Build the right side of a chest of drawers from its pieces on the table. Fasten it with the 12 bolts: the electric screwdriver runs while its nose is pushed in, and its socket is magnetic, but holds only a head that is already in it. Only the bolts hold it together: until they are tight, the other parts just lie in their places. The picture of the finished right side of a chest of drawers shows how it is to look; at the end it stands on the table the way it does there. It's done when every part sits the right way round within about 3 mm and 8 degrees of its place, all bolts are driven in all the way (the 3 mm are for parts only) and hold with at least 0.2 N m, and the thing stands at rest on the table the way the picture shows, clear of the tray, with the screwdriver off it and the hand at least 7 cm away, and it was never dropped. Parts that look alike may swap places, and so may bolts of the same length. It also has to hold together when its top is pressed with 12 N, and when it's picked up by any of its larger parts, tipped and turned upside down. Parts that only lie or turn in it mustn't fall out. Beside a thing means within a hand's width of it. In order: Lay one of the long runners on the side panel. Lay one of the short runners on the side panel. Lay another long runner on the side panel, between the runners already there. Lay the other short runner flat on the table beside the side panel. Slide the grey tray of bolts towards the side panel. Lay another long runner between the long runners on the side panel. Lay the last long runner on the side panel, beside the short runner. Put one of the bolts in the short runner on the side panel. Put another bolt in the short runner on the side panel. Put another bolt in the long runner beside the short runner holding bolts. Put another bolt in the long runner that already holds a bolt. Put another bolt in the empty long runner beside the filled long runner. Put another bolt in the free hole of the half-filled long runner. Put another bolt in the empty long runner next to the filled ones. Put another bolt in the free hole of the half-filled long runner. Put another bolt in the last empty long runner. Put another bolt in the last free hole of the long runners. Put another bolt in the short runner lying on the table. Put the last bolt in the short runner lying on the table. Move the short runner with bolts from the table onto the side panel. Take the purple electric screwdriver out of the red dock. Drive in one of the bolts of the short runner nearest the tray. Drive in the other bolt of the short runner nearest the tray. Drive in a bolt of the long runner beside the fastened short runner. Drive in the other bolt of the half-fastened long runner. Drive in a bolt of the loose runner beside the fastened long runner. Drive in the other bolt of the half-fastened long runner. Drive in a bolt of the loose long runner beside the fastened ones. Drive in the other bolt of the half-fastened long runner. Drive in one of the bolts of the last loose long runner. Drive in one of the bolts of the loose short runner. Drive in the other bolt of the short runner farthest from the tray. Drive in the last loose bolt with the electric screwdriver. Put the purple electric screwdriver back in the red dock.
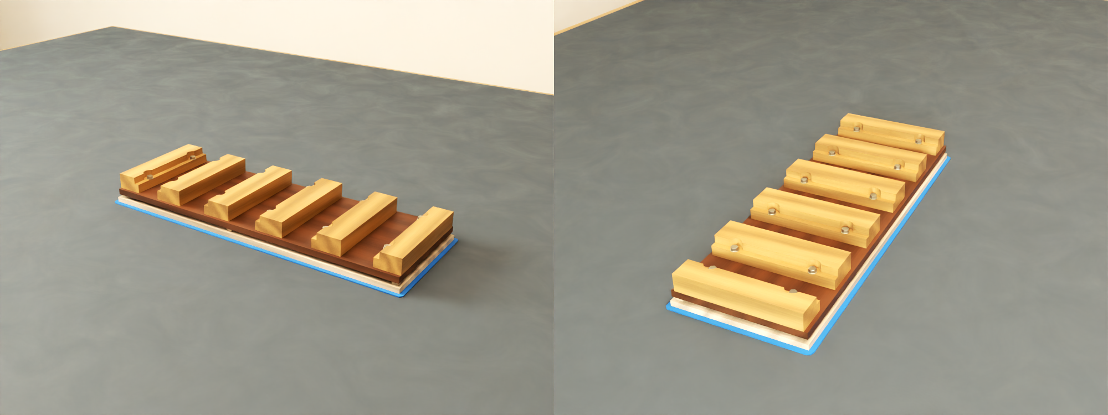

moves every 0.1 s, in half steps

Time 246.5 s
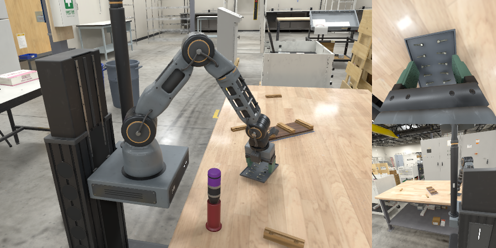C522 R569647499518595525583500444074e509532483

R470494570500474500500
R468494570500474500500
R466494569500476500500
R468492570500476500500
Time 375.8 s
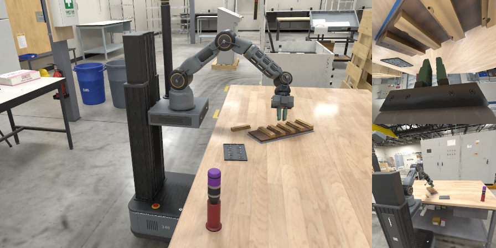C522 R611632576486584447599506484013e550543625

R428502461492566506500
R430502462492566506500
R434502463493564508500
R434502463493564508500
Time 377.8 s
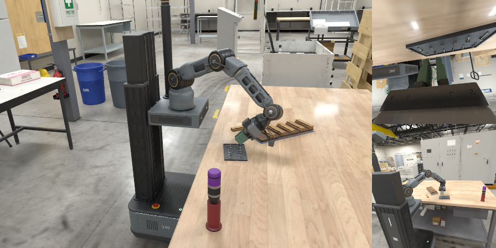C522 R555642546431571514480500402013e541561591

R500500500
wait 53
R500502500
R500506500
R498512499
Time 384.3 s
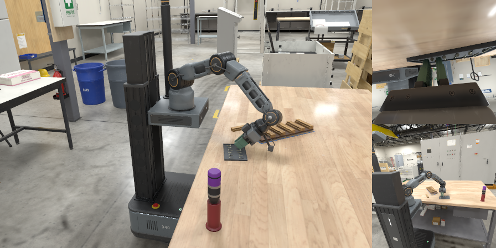C522 R555648546431571514480500402013e542564590

R500500500500500500487
hold
hold
hold
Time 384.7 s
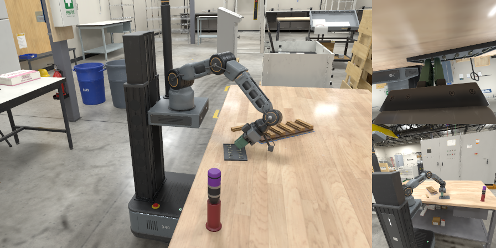C522 R555648546431571514480500402006e542564590

hold
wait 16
R500492500
R500484500
R502482501
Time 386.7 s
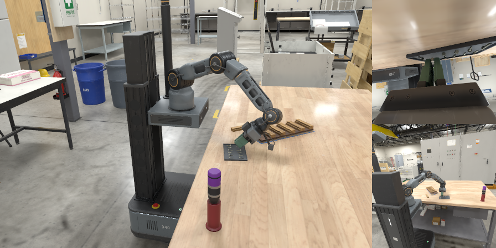C522 R555646546431571514480500402006e542563590

R505480504
R514470510
R524456518501500498500
R539452531502498494500
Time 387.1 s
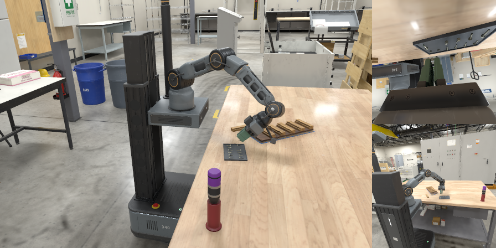C522 R559639549431571514480500402006e542560593

R552456541501496490500
R566466550501492482500
R575476555502488471500
R580488558505484464500
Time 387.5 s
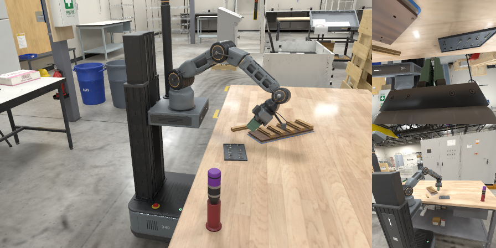C522 R571633558440579511486503401006e544553600

R586496560506482460500
R590502561505480458500
R593502560505480458500
R591502559505480458500
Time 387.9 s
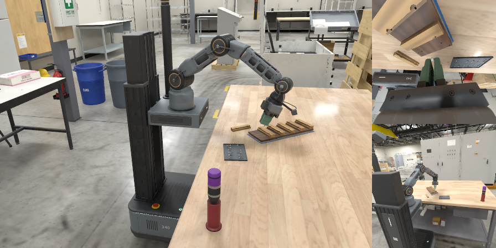C522 R591632572467594507504509400006e545546608

R591500557505482458500
R589498559505482458500
R590496561505480456500
R590498561505480456500
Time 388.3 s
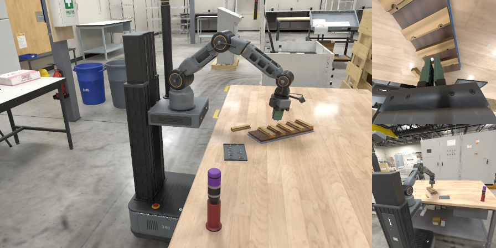C522 R608632582492599507518508402006e546543615

R590498561505480458500
R590500561504482459500
R590504561504484461500
R585514557504486468500
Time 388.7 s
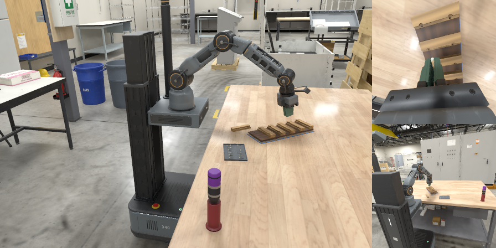C522 R629632597522597511534503406006e548543620

R576522551503490476500
R559530539502494486500
R543534530
R524530516
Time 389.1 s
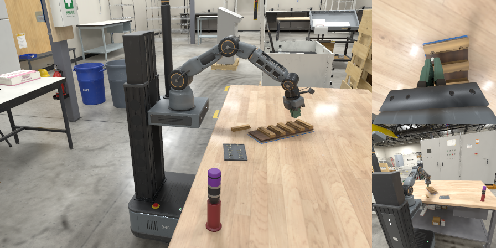C522 R640638605529595513538501407006e554550622

R512520508
R504510501
hold
hold
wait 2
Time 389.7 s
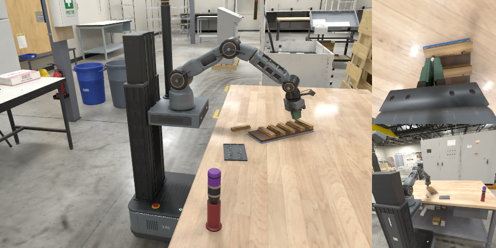C522 R641640605530595513538501407006e556552622

hold
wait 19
R500506500501500498500
R500512500
R500516500
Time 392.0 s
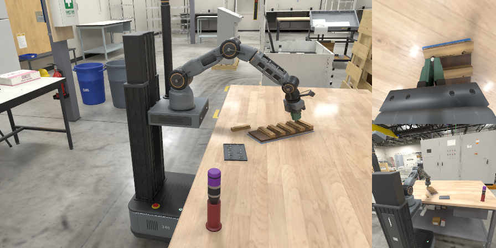C522 R641642605531594513538501407006e556552622

R499514502
R499510502
R499508502
hold
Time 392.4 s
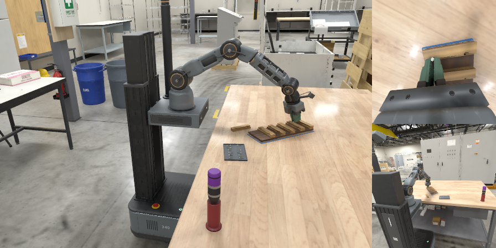C522 R641644605530594513538501407006e557553622

hold
R498502499
R497502497
R499500498
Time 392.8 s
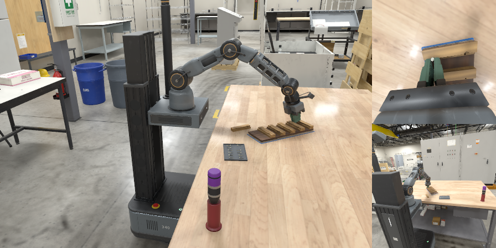C522 R641644605531594513538501407006e557553622

R501500498
R502500501
hold
R499500502
hold
R500502500
